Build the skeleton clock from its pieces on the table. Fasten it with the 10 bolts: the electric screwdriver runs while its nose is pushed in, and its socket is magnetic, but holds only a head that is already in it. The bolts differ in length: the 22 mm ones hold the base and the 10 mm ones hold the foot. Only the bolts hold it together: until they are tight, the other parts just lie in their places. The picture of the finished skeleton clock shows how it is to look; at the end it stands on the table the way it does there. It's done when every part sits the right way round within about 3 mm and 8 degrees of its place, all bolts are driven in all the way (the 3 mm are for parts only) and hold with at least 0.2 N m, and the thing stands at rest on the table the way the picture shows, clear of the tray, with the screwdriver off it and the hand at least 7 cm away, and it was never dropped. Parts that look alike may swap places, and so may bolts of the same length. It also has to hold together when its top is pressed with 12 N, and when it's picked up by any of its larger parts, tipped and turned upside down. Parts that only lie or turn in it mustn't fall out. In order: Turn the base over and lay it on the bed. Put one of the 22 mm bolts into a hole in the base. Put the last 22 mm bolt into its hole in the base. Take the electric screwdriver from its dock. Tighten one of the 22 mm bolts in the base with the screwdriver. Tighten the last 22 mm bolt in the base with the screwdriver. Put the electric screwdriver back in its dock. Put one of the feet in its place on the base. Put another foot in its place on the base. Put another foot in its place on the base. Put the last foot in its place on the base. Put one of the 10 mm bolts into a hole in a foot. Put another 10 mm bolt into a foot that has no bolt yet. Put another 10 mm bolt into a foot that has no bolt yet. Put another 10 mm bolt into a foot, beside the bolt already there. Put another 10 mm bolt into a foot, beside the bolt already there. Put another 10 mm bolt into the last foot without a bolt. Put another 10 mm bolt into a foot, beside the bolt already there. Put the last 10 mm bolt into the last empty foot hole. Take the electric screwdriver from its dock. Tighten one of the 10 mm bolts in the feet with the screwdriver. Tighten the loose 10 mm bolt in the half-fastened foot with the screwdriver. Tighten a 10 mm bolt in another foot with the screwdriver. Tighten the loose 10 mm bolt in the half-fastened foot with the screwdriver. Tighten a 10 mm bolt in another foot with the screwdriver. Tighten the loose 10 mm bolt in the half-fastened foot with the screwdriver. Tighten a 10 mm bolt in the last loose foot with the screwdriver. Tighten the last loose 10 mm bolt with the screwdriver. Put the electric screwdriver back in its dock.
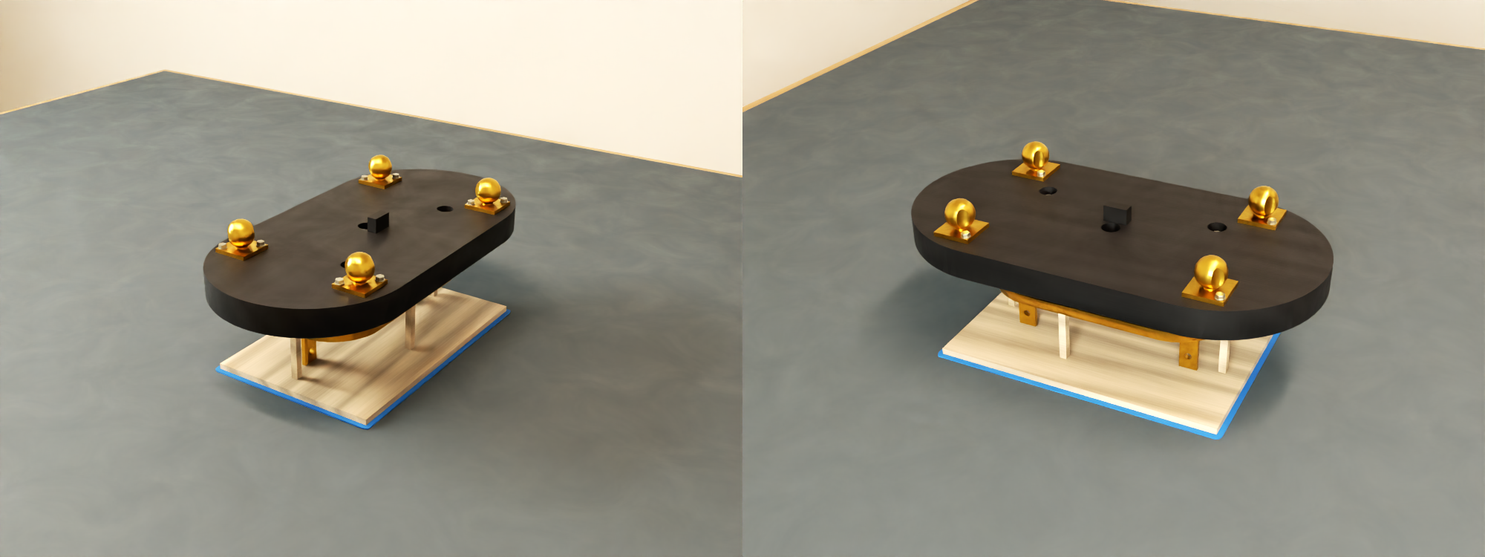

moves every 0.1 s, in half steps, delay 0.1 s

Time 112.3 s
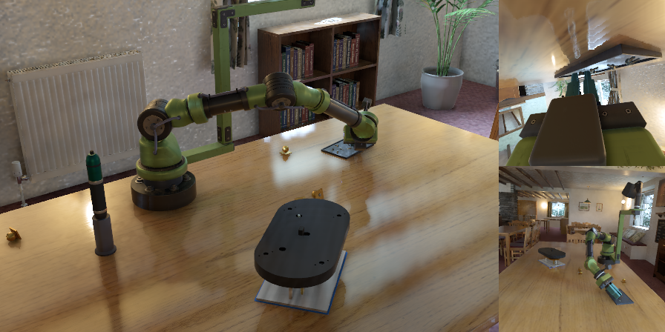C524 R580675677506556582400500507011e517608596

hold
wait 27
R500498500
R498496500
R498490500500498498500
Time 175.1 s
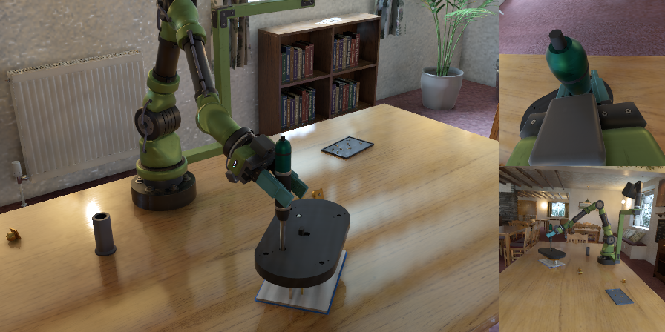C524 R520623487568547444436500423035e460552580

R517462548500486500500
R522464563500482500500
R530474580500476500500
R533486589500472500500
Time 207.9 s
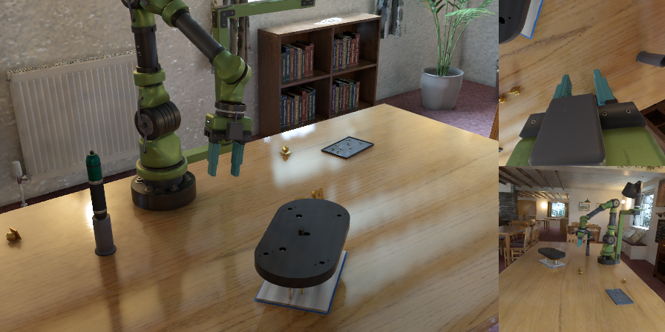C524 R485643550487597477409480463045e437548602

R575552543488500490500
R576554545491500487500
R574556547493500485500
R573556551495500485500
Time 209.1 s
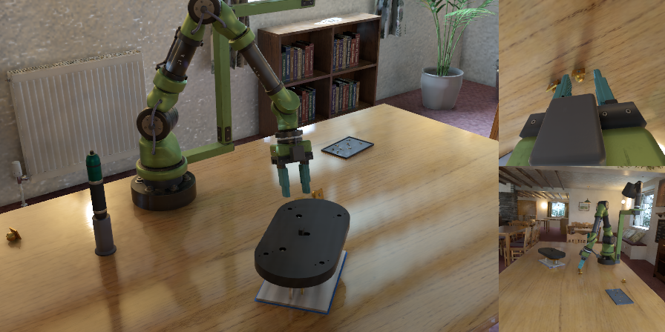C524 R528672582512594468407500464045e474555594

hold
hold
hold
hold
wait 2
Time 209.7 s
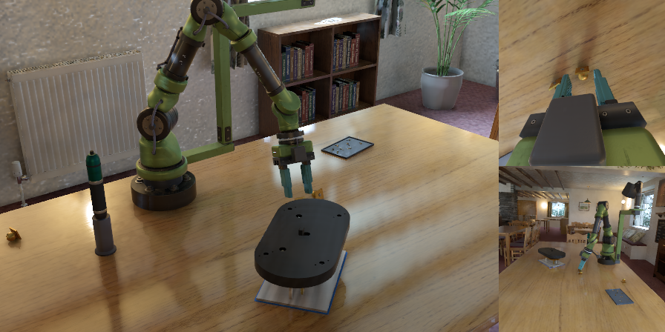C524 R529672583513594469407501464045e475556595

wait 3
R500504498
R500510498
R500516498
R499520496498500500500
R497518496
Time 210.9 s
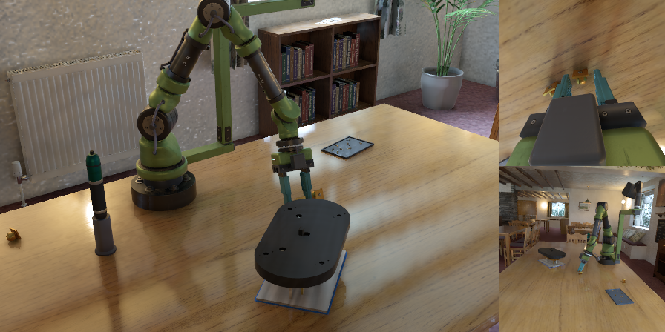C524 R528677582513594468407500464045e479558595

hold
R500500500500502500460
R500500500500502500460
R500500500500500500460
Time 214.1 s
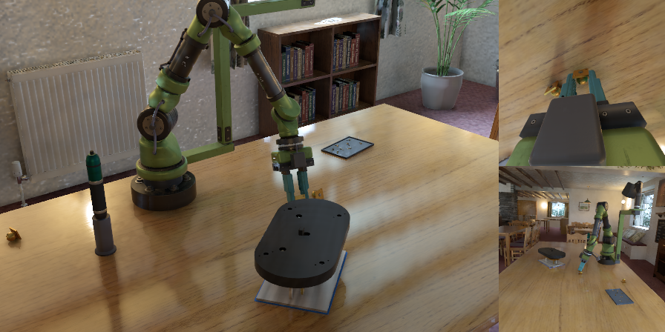C524 R528676582513594468406500465027e479557595

R505454483511512502500
R507442474515520503500
R505434464519526504500
R506428456527532505500
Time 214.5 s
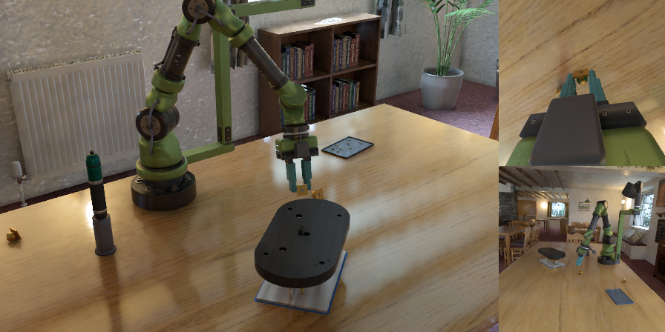C524 R529665577507597475403501477027e472554591

R507424450531538504500
R509426443533542502500
R509432439534542498500
R506442438536544495500
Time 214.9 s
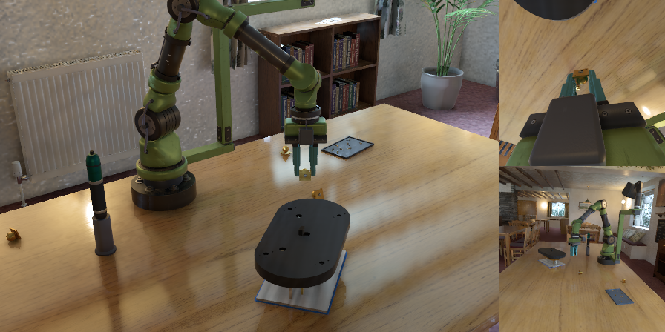C524 R531648566501600498400501507027e465553586

R504448436535546493500
R501454433535546489500
R499460431534544485500
R495466432533544481500
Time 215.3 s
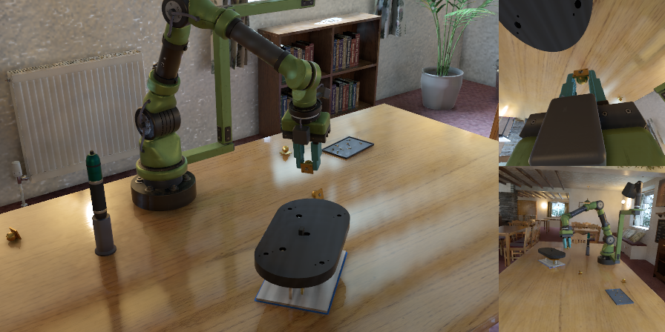C524 R531637551512597523409501541027e464554578

R491472432531546480500
R487476431528546478500
R486480429528546474500
R484484430525546473500
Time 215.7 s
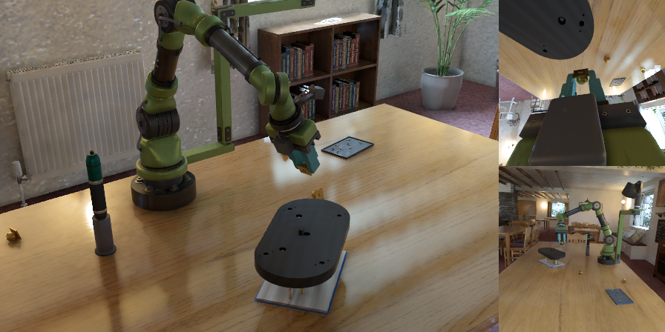C524 R529631536537585537428501570027e460555571

R481486430523544471500
R478490429518544468500
R476496429516546466500
R472502430514546467500
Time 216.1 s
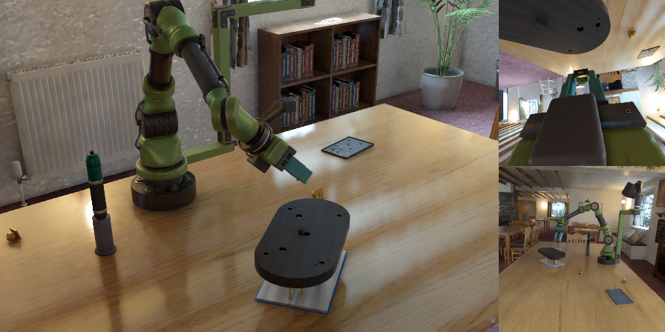C524 R525629521567567532456501590027e455557565

R468510431512546465500
R466518431507546464500
R464524431503546463500
R463532434501546463500
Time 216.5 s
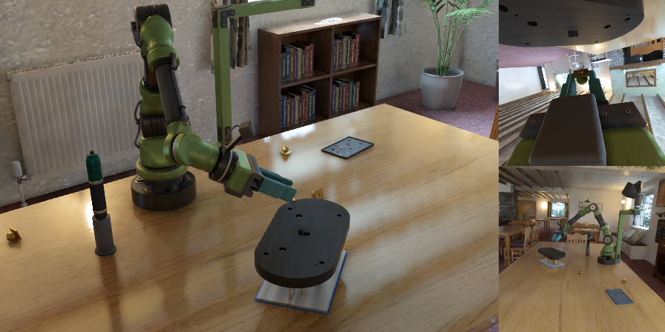C524 R518632506590543508490501599027e449558560

R461538436499544465500
R463540444496538470500
R467540455495532474500
R476540468496524480500
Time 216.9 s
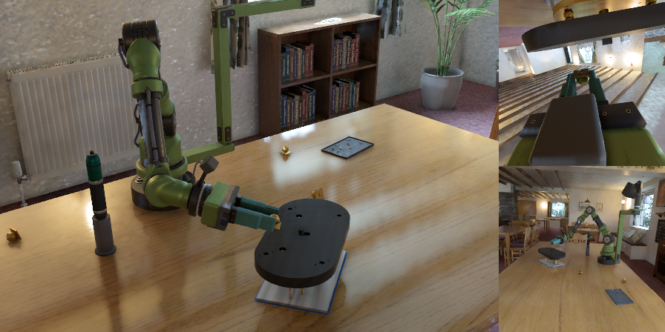C524 R510640493596520479521501598027e444565550

R484538479497516486500
R490530490499508494500
R497520496500504498500
R500514500
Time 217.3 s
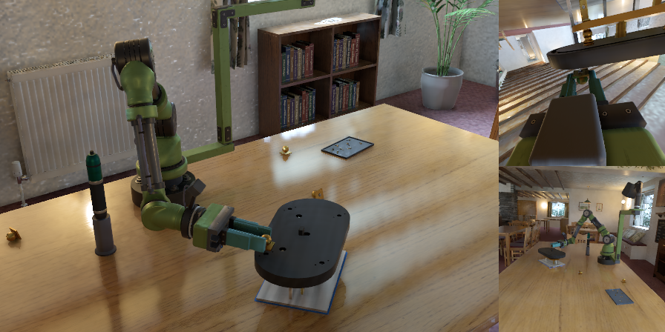C524 R506647489595511469531500595027e442572542

R500510502
hold
hold
hold
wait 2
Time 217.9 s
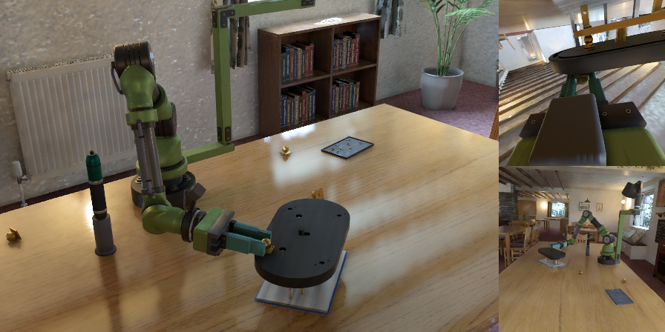C524 R506649489594511469531500595027e442574541

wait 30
R500502498500500498500
R501502496
R501504496
R502506498498498498500
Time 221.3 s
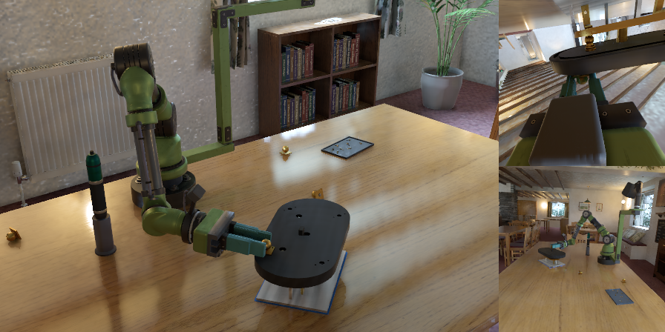C524 R506649488595510469531500595027e442574540

R500506498
R500504498500500500500
hold
hold
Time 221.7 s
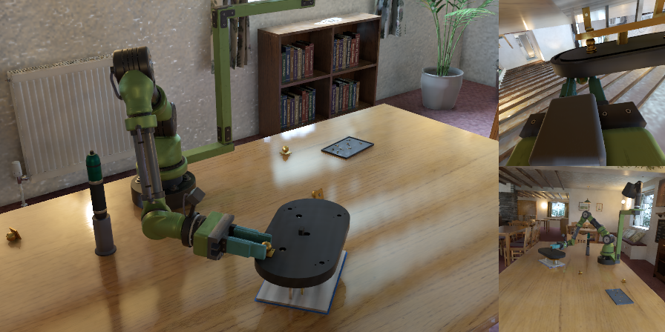C524 R506650488595509470531500595027e441576539

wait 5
R500502500500500500514
R500502500500500500509
hold
hold
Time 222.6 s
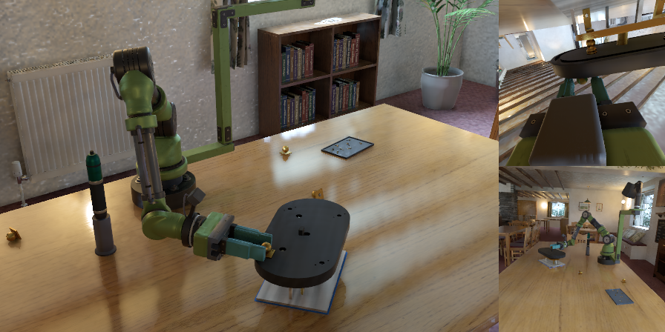C524 R506651488595509469531500595040e441576539

hold
R500500500
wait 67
R500498500
R500494500
R500490500
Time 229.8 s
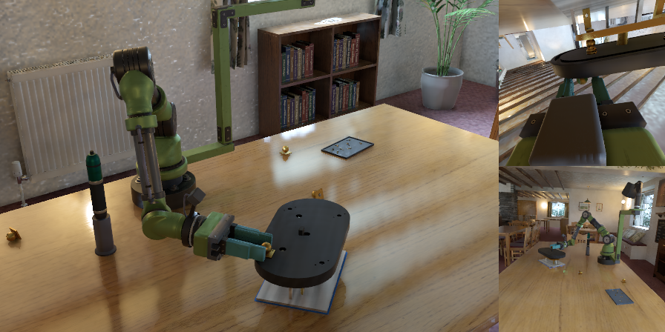C524 R507650488595509469531500595036e441576539

R500484500
R501476504500498502500
R502470510501494506509
R506464519502486512500
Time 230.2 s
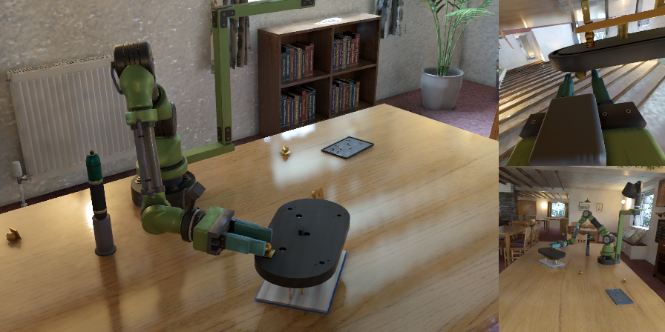C524 R507647488595510470530500595036e442573541

R510458531503478518500
R516456542505468524500
R522458551504462530500
R521462555501458535500
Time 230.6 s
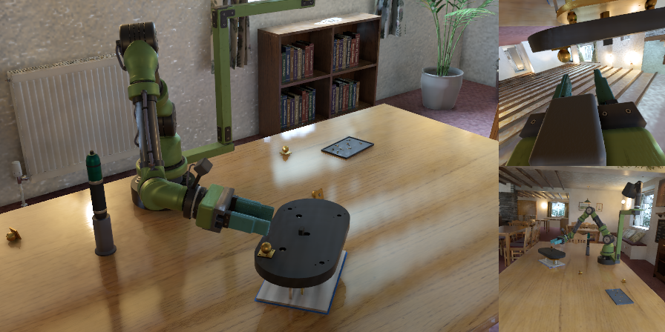C524 R509638495596523486514501599045e444564550

R520466559499456537500
R520470563497456537500
R520478563493454538500
R520486563491454536500
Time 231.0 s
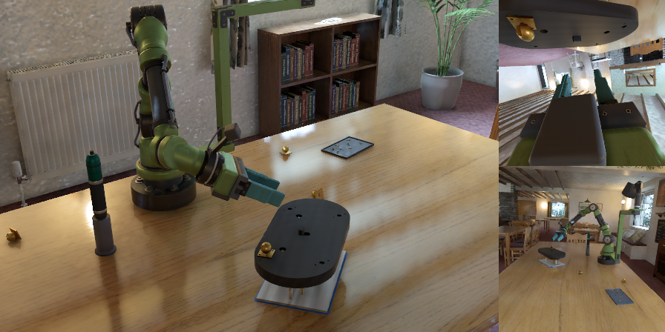C524 R513631508586549515482502598045e448558560

R520490563488454535500
R518494564484454534500
R516498562480454532500
R518502564477454531500
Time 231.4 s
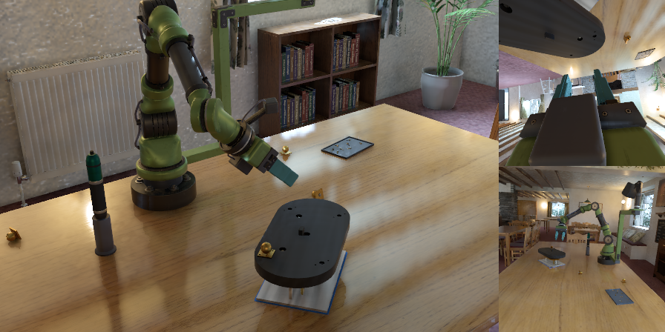C524 R517628521560572535449501586045e453556566

R522506563477454529500
R522512561474456525500
R520514561470456524500
R520518563467454521500
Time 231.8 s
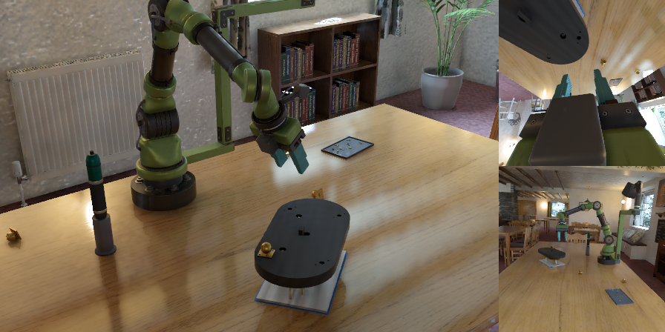C524 R522629535530589535423501563045e458554571

R520522563469454518500
R520522561466456515500
R518522562466456513500
R518526564465454509500
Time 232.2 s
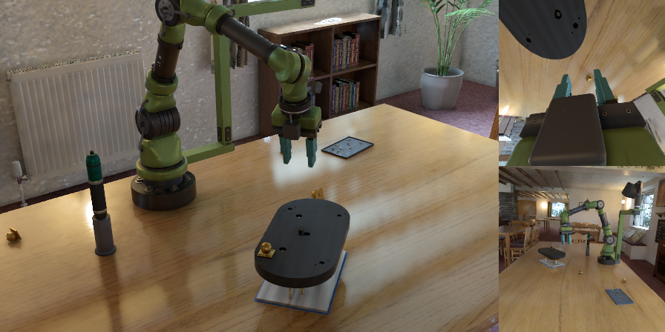C524 R526634548507598517406501533045e461553579

R518532564462454505500
R520536561462456501500
R520540559463456499500
R520548561465456497500
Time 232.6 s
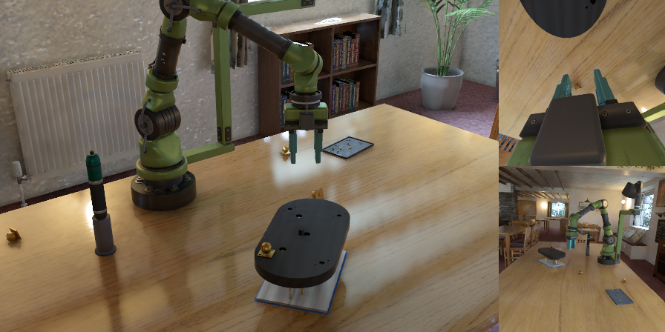C524 R530639561501600494400501502045e462551587

R520554561464456493500
R520560559463456489500
R520564561465456486500
R519566557469458486500
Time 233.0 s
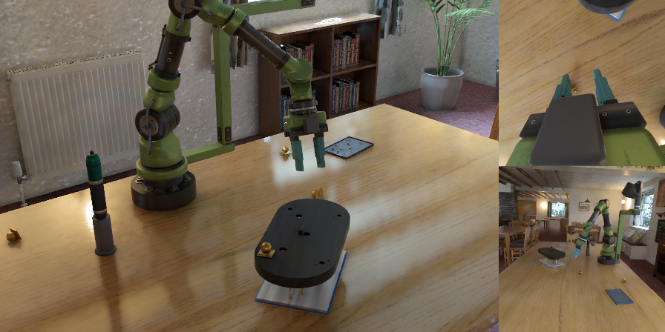C524 R535652576514593465407501464045e465552592

R520564551473462485500
R517558544479468486500
R511548537483474487500e547524520
R507534525488482490500
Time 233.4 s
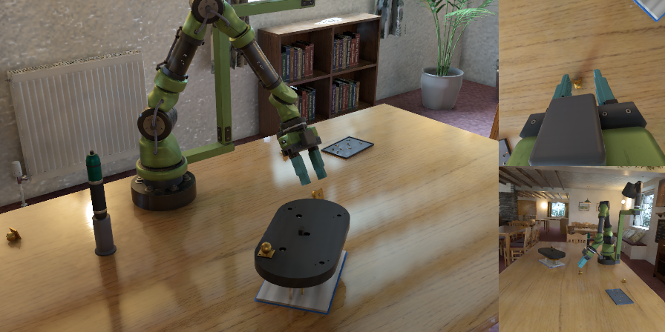C524 R539666588535582454421500438045e476556599

R505522515495488493500
R503510507
hold
hold
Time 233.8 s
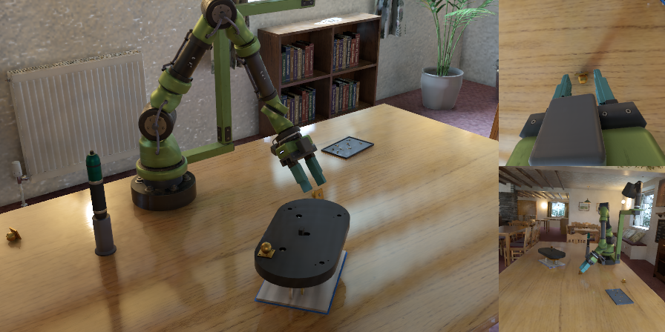C524 R540672592544577454428500431045e482559601

hold
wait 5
R500502500e505504495
R500510500498500498500
R500518500e521514492
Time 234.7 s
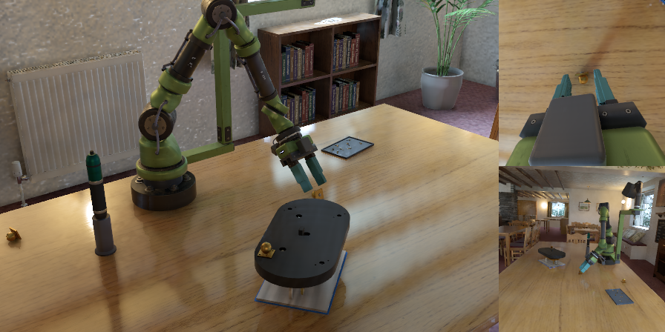C524 R540672592544577454428500431045e482559600

R500522498
R502520498
R502514500
R500506500
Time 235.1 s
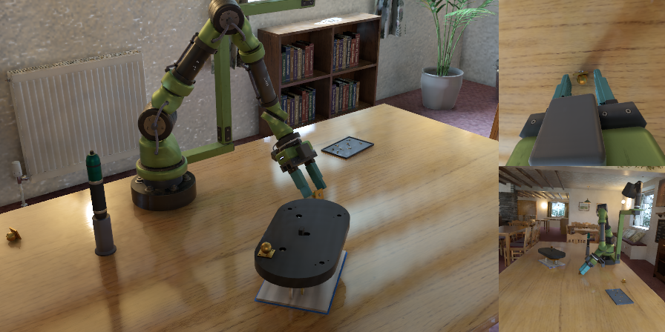C524 R540676592544576453428500431045e486562599

R500504500
hold
hold
R500500500500500500460
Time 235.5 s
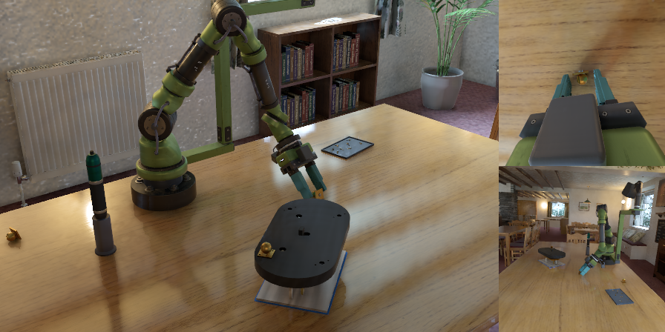C524 R540677592544576453428500431045e487563599

R500500500500500500460
R500500500500500500460
R500500500500500500460
R500500500500500500472
hold
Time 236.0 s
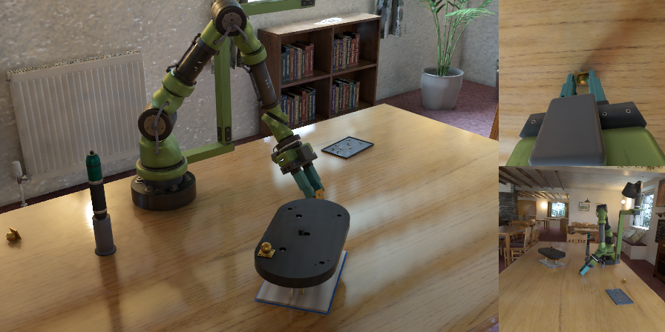C524 R541677592544576453428500431027e487563599

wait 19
R500498500
R500494500
R500488500500502500500
R498482498
R501470494503506504500
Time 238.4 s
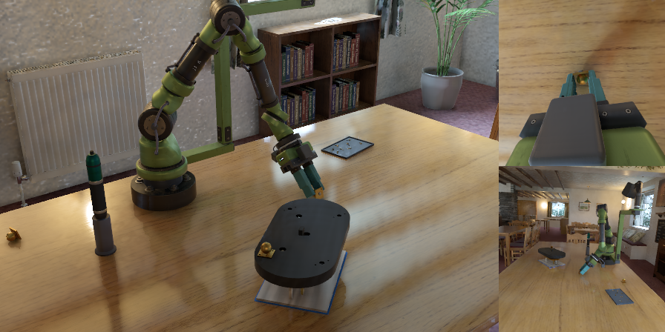C524 R540676592544577453427500431027e486562599

R502458487507514507500
R502444479514524508500
R503436471518530511500
R503430465523538512500
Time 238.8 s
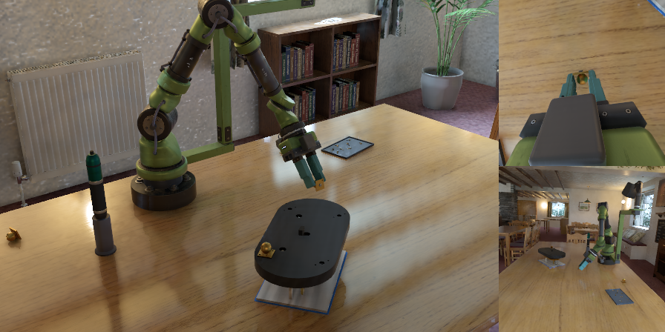C524 R541667589536581453420501440027e478557596

R503426463527544513500
R503428461531546514500
R503434461533548512500
R502442459532548508500
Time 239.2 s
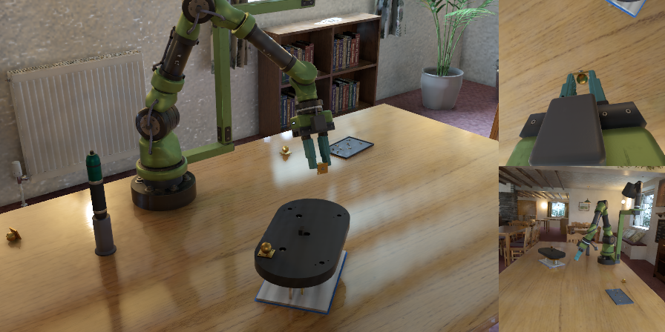C524 R541651580514592462405501468027e470554591

R502450457531548504500
R502456457533548500500
R502460457534548498500
R504466456534548496500e495506462
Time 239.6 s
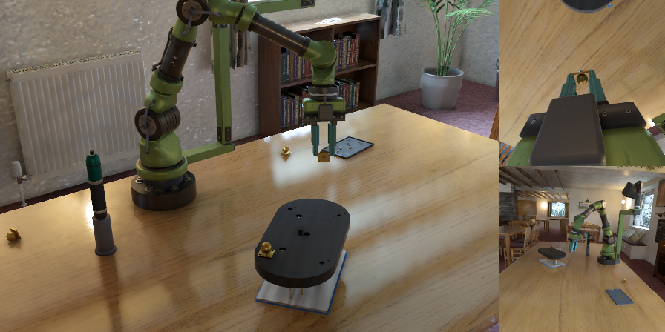C524 R542639571501599484400502505027e469554585

R504470456533548492500
R502474457530548488500
R502478457530548486500
R502482457527548483500
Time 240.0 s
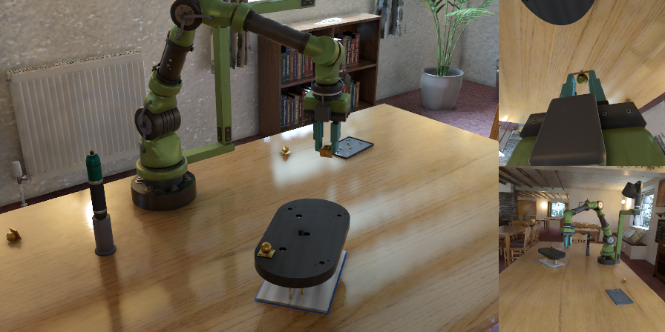C524 R542632561506599509409501541027e467555578

R504484458527548481500
R504488458524548477500
R504492456522548475500
R502496455521548473500
